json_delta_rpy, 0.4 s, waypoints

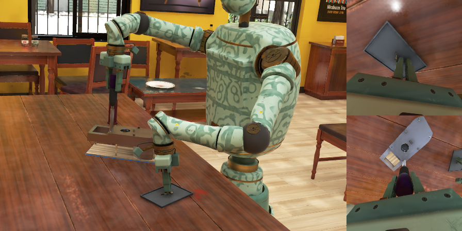R 532 -116 1034, 2 1 -100, -50 87 0, 35. L 443 228 782, -14 9 -99, -52 -86 0, 8. Base. Camera 1017 1432 1423, -41 -87 -29, -91 41 8

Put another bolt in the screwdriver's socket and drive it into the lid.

{"right": {"position": {"x": -0.6, "y": 0.4, "z": -3.8}, "rotation": {"roll": -0.2, "pitch": 0.0, "yaw": 0.0}, "grip": 0.22}, "left": {"position": {"x": 4.4, "y": 6.6, "z": -0.8}, "rotation": {"roll": -0.1, "pitch": -0.1, "yaw": 0.0}, "grip": 0.08}}
